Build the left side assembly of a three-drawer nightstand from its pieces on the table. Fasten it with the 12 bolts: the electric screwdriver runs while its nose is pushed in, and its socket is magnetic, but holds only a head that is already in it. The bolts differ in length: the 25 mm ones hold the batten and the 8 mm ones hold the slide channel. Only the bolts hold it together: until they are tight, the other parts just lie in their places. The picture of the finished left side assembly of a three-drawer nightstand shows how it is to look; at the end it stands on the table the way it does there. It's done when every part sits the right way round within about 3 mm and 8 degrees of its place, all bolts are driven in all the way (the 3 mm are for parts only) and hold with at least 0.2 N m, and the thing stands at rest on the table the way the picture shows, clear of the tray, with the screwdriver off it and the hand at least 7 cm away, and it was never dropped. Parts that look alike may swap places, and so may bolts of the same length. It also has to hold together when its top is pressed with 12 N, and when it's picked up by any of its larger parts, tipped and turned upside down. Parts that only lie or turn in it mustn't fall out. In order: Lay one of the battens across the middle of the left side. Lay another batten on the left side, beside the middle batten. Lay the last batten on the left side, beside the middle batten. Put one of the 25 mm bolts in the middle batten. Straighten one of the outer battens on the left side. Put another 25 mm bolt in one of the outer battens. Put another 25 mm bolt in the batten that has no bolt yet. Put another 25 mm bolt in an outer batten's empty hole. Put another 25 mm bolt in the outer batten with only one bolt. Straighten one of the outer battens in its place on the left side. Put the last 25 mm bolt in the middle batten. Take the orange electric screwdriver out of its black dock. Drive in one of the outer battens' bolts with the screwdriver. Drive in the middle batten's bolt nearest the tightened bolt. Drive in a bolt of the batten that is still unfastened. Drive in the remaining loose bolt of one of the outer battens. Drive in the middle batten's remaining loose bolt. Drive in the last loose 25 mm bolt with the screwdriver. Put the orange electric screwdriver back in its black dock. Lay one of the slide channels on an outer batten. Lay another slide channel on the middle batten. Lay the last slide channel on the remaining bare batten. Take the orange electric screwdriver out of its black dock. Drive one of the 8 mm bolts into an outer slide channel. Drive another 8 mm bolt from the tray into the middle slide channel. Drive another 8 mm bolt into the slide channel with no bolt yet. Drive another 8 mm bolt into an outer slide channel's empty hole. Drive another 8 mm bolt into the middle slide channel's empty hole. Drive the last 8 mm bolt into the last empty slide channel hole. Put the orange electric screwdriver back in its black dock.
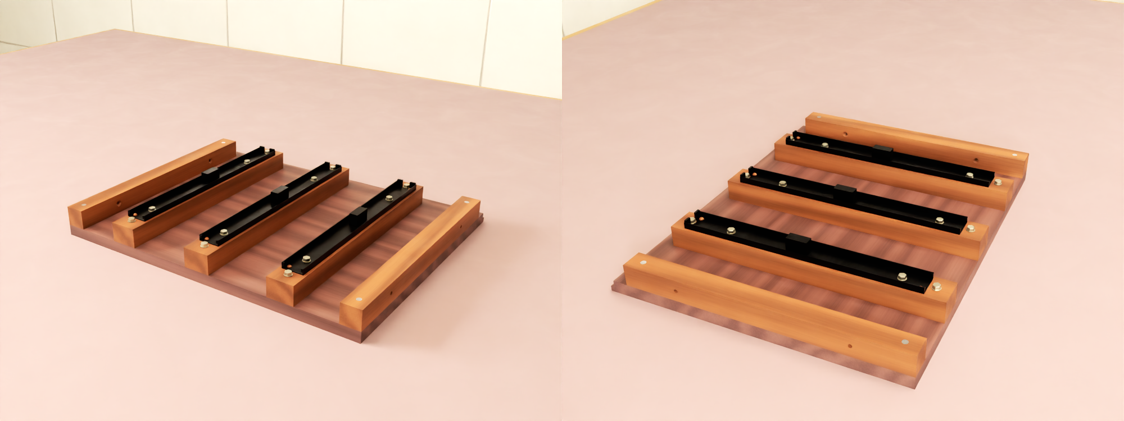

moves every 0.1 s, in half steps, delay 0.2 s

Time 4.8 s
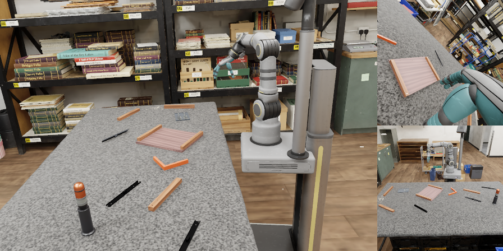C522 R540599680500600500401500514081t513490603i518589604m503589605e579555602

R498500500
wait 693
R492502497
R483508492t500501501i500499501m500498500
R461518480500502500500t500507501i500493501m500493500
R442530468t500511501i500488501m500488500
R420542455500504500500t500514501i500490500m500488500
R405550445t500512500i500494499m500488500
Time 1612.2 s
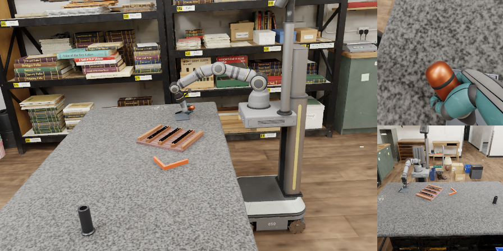C522 R492677768557557560484579441000t513533602i517539604m504534601e540601750

R498502496474516523500
R498502496476514523500t504518493
R498502496476514523500
R497502494476514523500
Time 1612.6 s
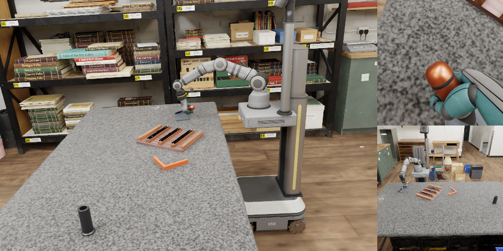C522 R492678767554570546470568433000t513533602i517539604m504534601e543597755

R495502495476516523500
R495502495476516523500
R496500496476516523500
R496500496474516523500
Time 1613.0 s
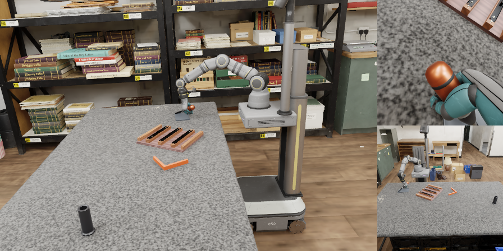C522 R491679766547582533457554428000t513533602i517539604m504534601e548593760

R496500496474516523500
R496498496474516523500i498478486
R496498496476514523500
R496500496476514523500
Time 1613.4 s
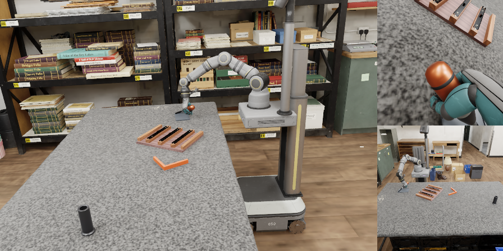C522 R490679765539590518445539426000t513533602i517539604m504534601e552591765

R495500495476516523500t505519492
R495500495476516523500
R496498496476516523500
R494498497476514523500i498478486
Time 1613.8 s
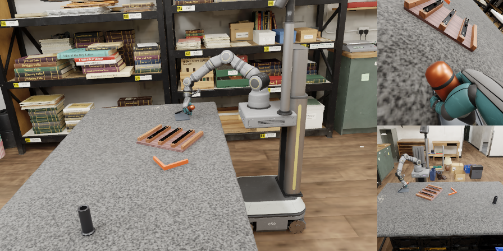C522 R489680764529596504435522427000t512533603i517538604m504534601e557590770

R494498497474514523500
R496498496476514521500
R496498498
R498498498491506509500
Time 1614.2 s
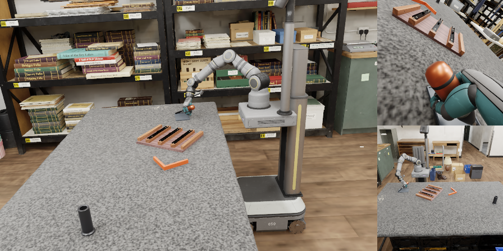C522 R488680762516598490428505431000t512533602i517538604m504534601e562591776

hold
hold
hold
hold
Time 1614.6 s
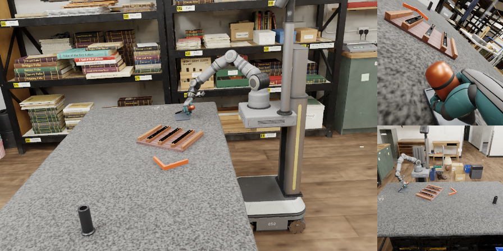C522 R488680762509598482425495434000t512533602i517538604m504534601e565592780

hold
hold
Re491492491
Rt506519492
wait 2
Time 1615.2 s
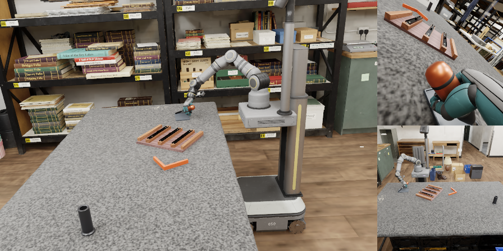C522 R488680762509598482425495434000t512533602i517538604m504534601e565592780

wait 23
R500496500
hold
R502494498
R504490498
R505484495
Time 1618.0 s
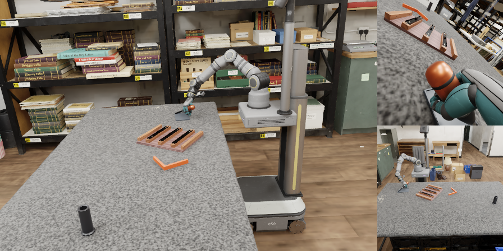C522 R488680762509598482425495434000t513533602i517538604m504534601e564591779

R505480495
R500474496
R492472501
R483472506
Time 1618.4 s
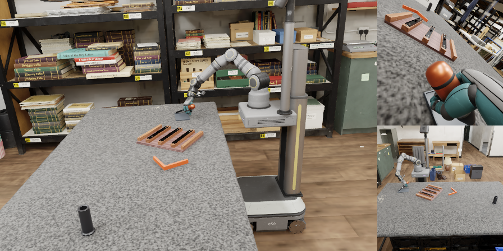C522 R488678761509598482425495434000t513533602i517538604m504534601e565589778

R477476509
R477482509
R483488506
R491492505
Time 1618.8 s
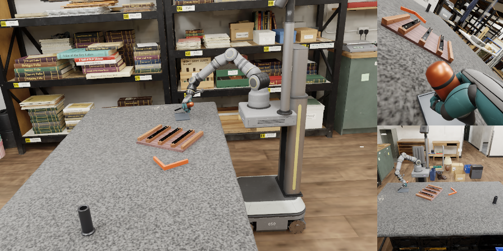C522 R486674762509598482425495434000t513533602i517538604m504534601e564588777

hold
hold
hold
hold
hold
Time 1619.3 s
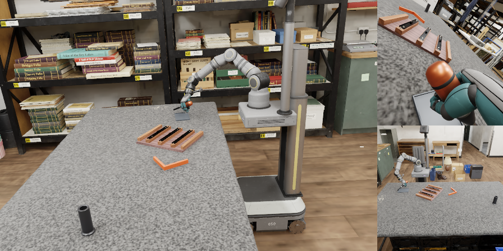C522 R484673763509598482425495434000t513533602i517538604m504534601e563589777

hold
hold
hold
hold
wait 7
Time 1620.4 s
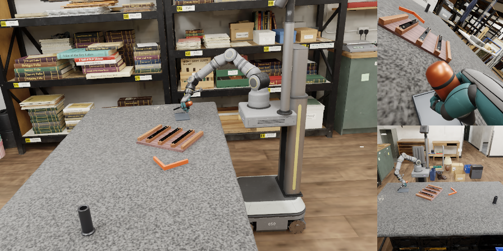C522 R484673763509598482425495434000t513533602i517538604m504534601e563589777

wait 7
Ri498478486
hold
hold
hold
